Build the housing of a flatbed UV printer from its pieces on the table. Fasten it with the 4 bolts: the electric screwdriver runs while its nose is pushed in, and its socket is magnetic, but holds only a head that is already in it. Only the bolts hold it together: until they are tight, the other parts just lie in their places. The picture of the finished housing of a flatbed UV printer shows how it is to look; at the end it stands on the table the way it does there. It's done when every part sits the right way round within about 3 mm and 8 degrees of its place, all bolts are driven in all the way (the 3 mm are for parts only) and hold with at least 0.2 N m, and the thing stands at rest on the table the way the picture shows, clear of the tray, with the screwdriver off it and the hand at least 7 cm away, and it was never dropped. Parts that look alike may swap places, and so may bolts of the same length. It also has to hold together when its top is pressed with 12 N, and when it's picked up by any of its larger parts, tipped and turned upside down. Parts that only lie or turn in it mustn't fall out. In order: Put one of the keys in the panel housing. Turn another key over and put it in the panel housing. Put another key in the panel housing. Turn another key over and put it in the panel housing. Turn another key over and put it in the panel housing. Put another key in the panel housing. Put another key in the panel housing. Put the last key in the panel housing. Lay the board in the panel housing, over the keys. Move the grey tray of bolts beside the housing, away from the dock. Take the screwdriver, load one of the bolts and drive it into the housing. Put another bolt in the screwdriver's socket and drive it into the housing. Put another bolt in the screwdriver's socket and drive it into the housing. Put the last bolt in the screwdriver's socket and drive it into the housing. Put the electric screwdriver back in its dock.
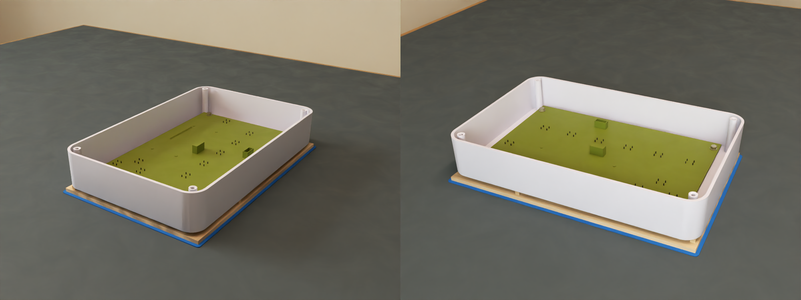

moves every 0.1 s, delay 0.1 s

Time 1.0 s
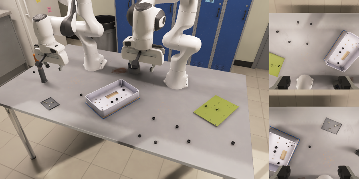C537 R385648500500600500407500537080e405558612 L509627462500600500407500536080e573556562

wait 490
R500499500
R500492500
R501484501500500500493
R503486504500496500500
R506495508500492500481
R509511513500488500500
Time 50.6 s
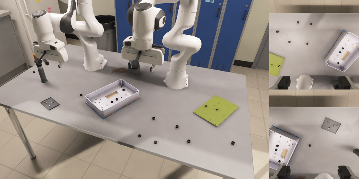C537 R385644501500600500406500535075e406558614 L509627462500600500407500536080e573556562

R512523517500486500489
R514534520500484500500
R515539522500484500492
R515543523500484500500
R515544522500485500492
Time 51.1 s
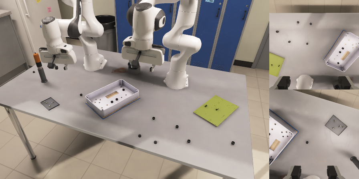C537 R391657510500600500400500509042e408557618 L509627462500600500407500536080e573556562

R516545522500485500500
R516546521500486500494
R515547520500486500500
R514547519500487500500
R513546518499487500500
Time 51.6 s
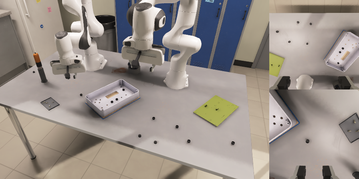C537 R399681521500600501402500482028e408558613 L509627462500600500407500536080e573556562

R511545517499487500500
R509544514500489500500
R508542511500492500500
R505534506
R501524502
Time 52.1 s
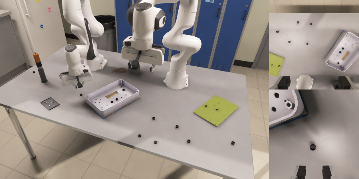C537 R405704529500600501408500461028e405563598 L509627462500600500407500536080e573556562

R499512500
hold
R500500500500499500500
hold
R500500500500500500500
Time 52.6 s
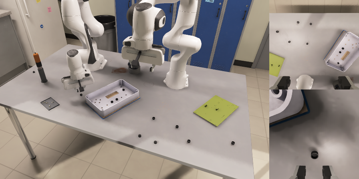C537 R405711530500600500408500460028e404566591 L509627462500600500407500536080e573556562

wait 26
R500500500500500500503
R500507500
R499515500
R499518501500500500495
R499514501
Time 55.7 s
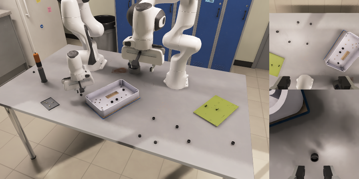C537 R405714530500600501408500460031e404568588 L509627462500600500407500536080e573556562

R500509501
R500506500
hold
hold
R500500500
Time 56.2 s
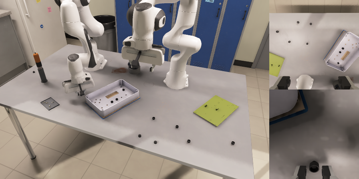C537 R405718530500600500408500460026e404571584 L509627462500600500407500536080e573556562

R500500500500500500474
hold
hold
hold
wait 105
R500498500 L500499500
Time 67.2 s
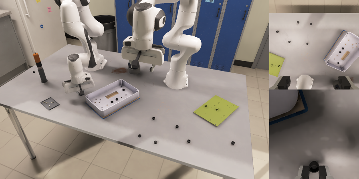C537 R405718530500600500408500460016e404571584 L509627462500600500407500536080e573556562

R501489499 L500492499
R504478496500502500500 L500485498500500500491
R514470490500507502500 L499490496
R525469484501512503500 L499503493500500500483
R535472479501516504500 L499521489
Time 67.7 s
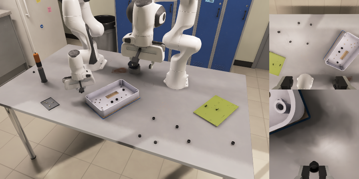C537 R409709527498600500406499467016e406566590 L509623460500600500407500536064e573556562

R539476476500517505500 L499533486500500500491
R543481474500517505500 L498544484
R543486472499517504500 L498550483500500500492
R541496473499517504500 L498552483
R536507475499515504500 L499551484499500500493
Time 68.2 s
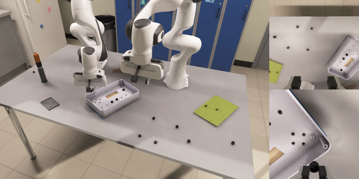C537 R430699514490600502400490499016e415565593 L508644452500600501407500537044e568557552

R527522482499511503500 L498551486
R517532489499507502500 L498552487499500501493
R509532495 L497552487
R503524499 L497550487
R500513500 L496550488
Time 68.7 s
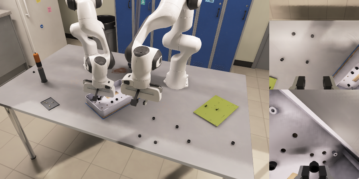C537 R440711507486599503402486514016e422574581 L507670445500600501407500536030e561562537

L498550488
L498552489
L499552490499500500503
L499550492
R500500500500501500500 L499545493
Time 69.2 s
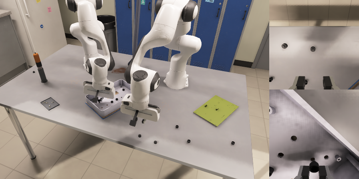C537 R440713507486599502402486514016e423576579 L506697439500600501407500536030e553573521

L499535495499500501495
L500524497
L500511498
hold
hold
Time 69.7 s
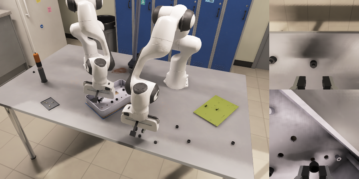C537 R440713507486599503402486515016e423576579 L506711437499600500407500537028e549581512

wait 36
R500502501
R500504502
R500505501
R500503500
R500502500
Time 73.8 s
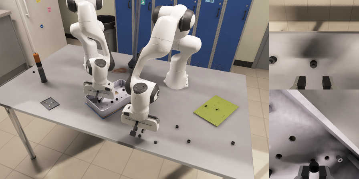C537 R440714508486599503402486514016e423577578 L506710437499600500407500536028e549581512

R500502500
R500502500
R501502500
hold
R501502500
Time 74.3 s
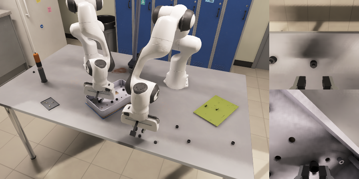C537 R440715507486599503402486515016e424577578 L506710437499600500407500536028e549581512

R501501500
R502501500
hold
hold
R501501500
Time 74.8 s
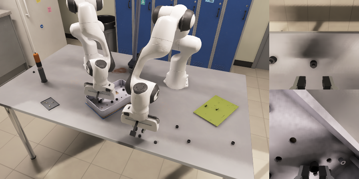C537 R441716507486599503402486515016e424577577 L506710437499600500407500536028e549581512

R500501500499500498500
R500501500499500495500
R499501500499500494500
R499502500499500493500
R499501500499500493500
R499501500499500494500
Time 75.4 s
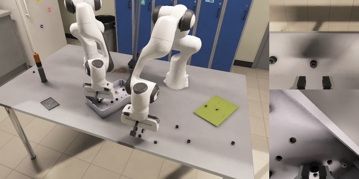C537 R441716507494600501401494514016e421577577 L506710437499600500407500536028e549581512

hold
R500500500500500498500
R500500500
hold
hold
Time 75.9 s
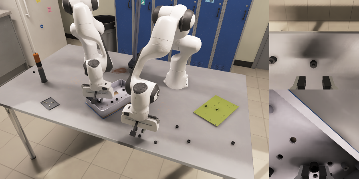C537 R440716507500600500401500515016e417577576 L506710437499600500407500536028e549581512

hold
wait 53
L500504500500500500493
L501512500
L501519501
L501518501
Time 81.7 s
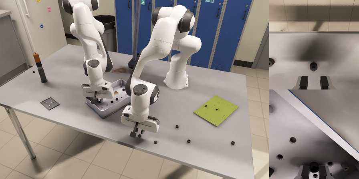C537 R440716507500600500401500514016e418577576 L506714437500600500407500536021e548583511

L501513501
L500508500500500500500
L500505500
hold
hold
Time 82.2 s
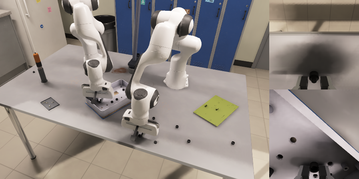C537 R440716507500600500401500514016e418577576 L506719438500600500407500536021e547586509

L500500500500500500479
hold
hold
hold
hold
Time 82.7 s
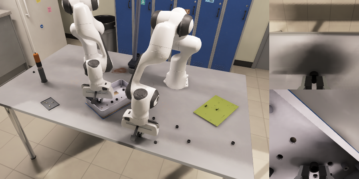C537 R440716507500600500401500514016e418577576 L506719438500600500407500536007e547586509

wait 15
R500500500500500500514
R500500500500500500506
hold
hold
hold
hold
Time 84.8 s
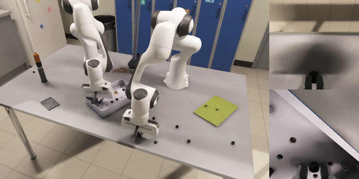C537 R440716507500600500401500514022e418577576 L506719438500600500407500536007e547586509

hold
R500493500 L500492500
R499481501501500500500 L500480501
R500472502505501497500 L497468507503500502500
R501471505511502493505 L495463517510500506500
R502471507514503489500 L492463524514500509500
R503470508514504487503 L490466528516500511500
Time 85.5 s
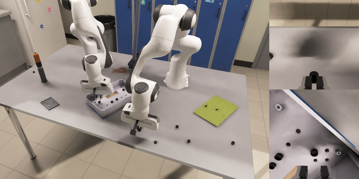C537 R441707509505600507401504516022e414572582 L505708441496600505407494536007e551579514

R503469508512504485500 L489470533516500513500
R504468508509504483500 L489471533515500514500
R504468508506505482500 L487472534514500515500
R504469507504505481500 L486474534513500516500
R504471507501505481500 L486474534512499517500
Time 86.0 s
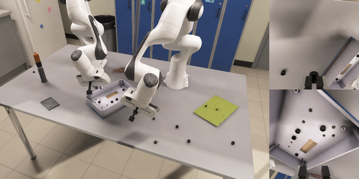C537 R443691513532592523407526525025e408567590 L499692457474592529412465531007e560570522

R504473507499506482500 L486473534511499517500
R505474506497506482500 L485472534510498517500
R505476506495506483503 L485474535509498518500
R505478505494506483500 L486476534508498518500
R505479505493506483500 L485477533507498519500
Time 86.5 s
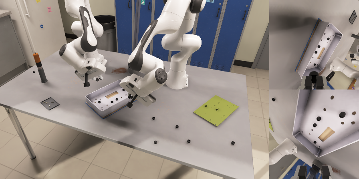C537 R445677516562577515423555532025e407562601 L492678475447573543427435520007e564564533

R504480505492506484500 L485477532506497519500
R504481504492507485500 L485478532505497519500
R505483503492507485500 L486479530505497519500
R505484502491506485500 L485480529504496519500
R504484502490506485500 L485481528504496519500
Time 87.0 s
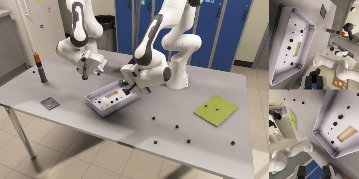C537 R448667519582557496446579529028e410558610 L484666492424547546452413510007e565559544

R503485502490506485500 L484482528503496519500
R504486502490506485500 L484483527503495519500
R505487502490506485500 L483484527503495519500
R505487502490507485500 L480486527502495518500
R506488501490507485500 L475487526502496516500
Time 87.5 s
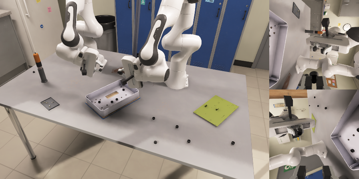C537 R450659520592531478472595517028e410558614 L476657506410516540484401502007e565558551

R507489501490506485500 L475491522502497511500
R509489500490506486500 L478496514
R511491498492505489500 L486499508
R515494496496502494500 L494499503
R512498496499501497500
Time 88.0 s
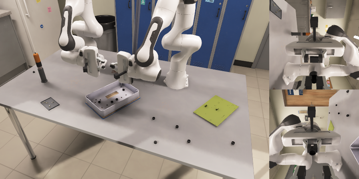C537 R454653519593503464498600501028e410558613 L464653516407500536500400500007e562558551

hold
hold
hold
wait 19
R502500499500500500503
R508500497
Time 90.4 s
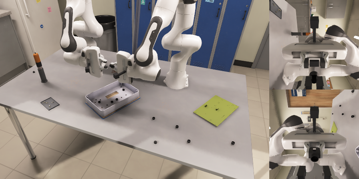C537 R457652518593500463500600500028e410558612 L464653516407500536500400500007e562558552

R512501496
R512501497500499500496
R509500497
R506500497
R503500498
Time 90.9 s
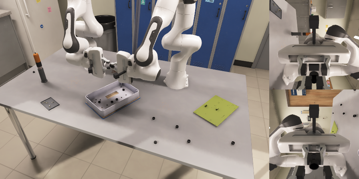C537 R462653517593500464500600500026e410559610 L464653516407500536500400500007e562558552

hold
R501500500500501500474
hold
hold
R500500500
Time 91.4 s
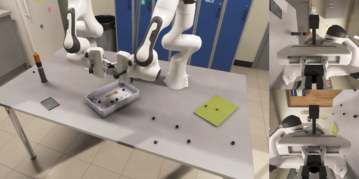C537 R463653516593500463500600500016e410559609 L464653516407500536500400500007e562558552

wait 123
L500500500500500500515
hold
hold
hold
R498500500 L501500499
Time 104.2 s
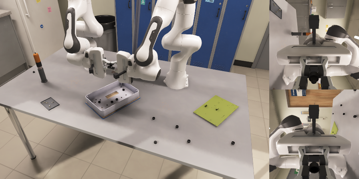C537 R463653516593500463500600500016e410559609 L464653516407500536500400500022e562558552

R491500503500499501500 L509500494
R484501506501499502500 L517501487
R485504505504497508500 L519504477498502494500
R490507503506495514500 L516507470497504488504
R494508500507494517500 L514509468496505484500
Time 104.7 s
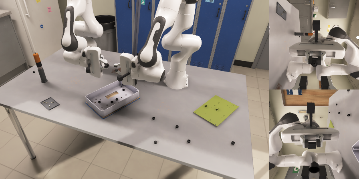C537 R458654518594508466493600504016e410558612 L471654509408506538494400501022e564558551

R496510499507493517500 L513512470496505482500
R498510498507493517500 L513512473495506482500
R498510498507493517500 L514513475495506482500
R498510497506493517500 L516515476494505482500
R497511497506493517500 L516517477494505482500
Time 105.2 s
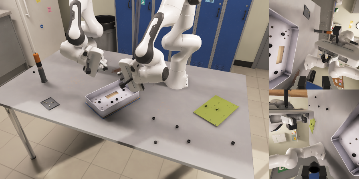C537 R455659518590540481462591514016e412557615 L478660494419537545464407511026e565559547

R498512497506492517500 L516517477493505482500
R498512496506492517500 L517518478493505482500
R498513496505492517500 L519519479493505482500
R498514496505492516500 L521520479492505482500
R499515496505491516500 L522521480491505483500
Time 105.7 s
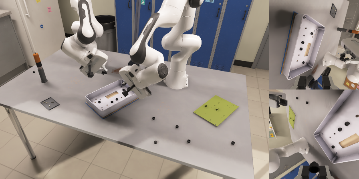C537 R454665516574567499434574515016e412558611 L488669482440566545438426526026e565560541

R499516495504491516500 L523522482491505483504
R499517494503491517500 L525523482490505483500
R499519494503490517500 L526523482489505484500
R500520493502490516500 L527524484488505485500
R500521492501490516500 L528526486487504485500
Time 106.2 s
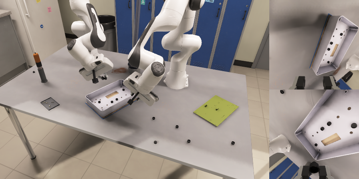C537 R453675513550585515413549506016e410561601 L501681472467587535423453543030e564562536

R500522491500490516500 L529527489486504485500
R500523491499489516500 L531527492486504486500
R500524491497489515500 L533529495485503488503
R500524490495490515500 L534531499485503489500
R501526490493490515500 L532534506486503491495
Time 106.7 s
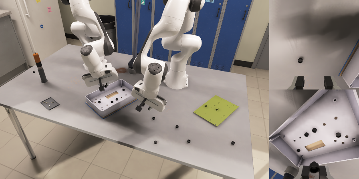C537 R453687508520596521403523488016e411567589 L517695467491599513418485556033e564563533

R502527491491489514500 L528535510489503493500
R502528491489489513500 L519531511494502496500
R501528491488490512500 L510523509
R500531491488491510500 L503512505499500500500
R500533492488492508500
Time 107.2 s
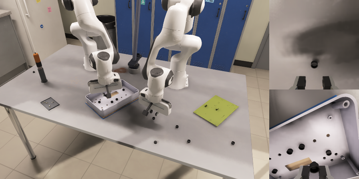C537 R454701503493600505405495468016e417573581 L528710470500600500420500559028e562567527

R500529495492495505500
R500522498 L500500500
R499512499
hold
hold
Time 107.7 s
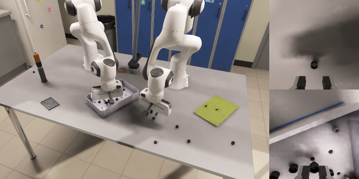C537 R454713501487599495408486464016e422580574 L528710471500600500419500559028e561567526

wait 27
R501501500
R501503500
R501504500
R500504500
R500504500
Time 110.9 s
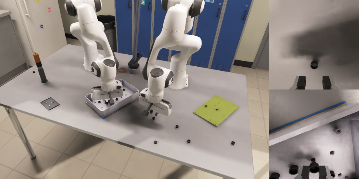C537 R454714501487599495408487464016e422580574 L528710471500600500419500559028e561567526

hold
R500503501
hold
R500503501
hold
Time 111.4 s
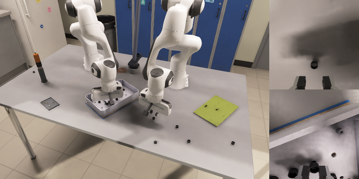C537 R454715501487599495408487464016e422581573 L528710471500600500419500559028e561567526

hold
R501501501
hold
R502501501
hold
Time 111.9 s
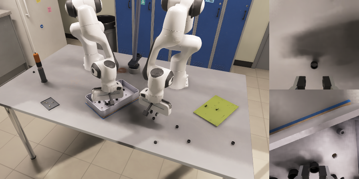C537 R454716501487599495408486464016e423581573 L528710471500600500419500559028e561567526

R501502501
R500502501501500498500
R500502501502500495500
R499502501503500494500
R499502501503500493500
R499503500502500494500
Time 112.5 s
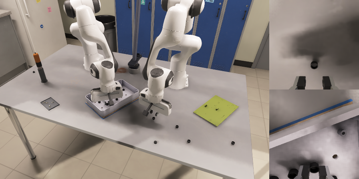C537 R454716501493600497407492463016e420582572 L528710471500600500419500559028e561567526

R499503500502500495500
hold
hold
R500503501
hold
